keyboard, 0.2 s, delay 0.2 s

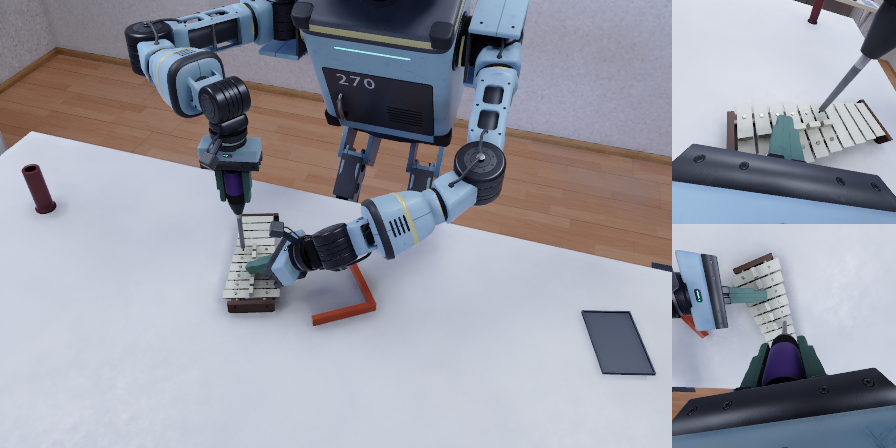R -198 779 961, -1 100 -5, -100 0 7, 37. L -168 908 887, -80 54 27, 32 0 95, 0. Base. Camera 965, 0 67 75, 100 0 0

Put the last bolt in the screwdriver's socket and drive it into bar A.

R> f1 x36
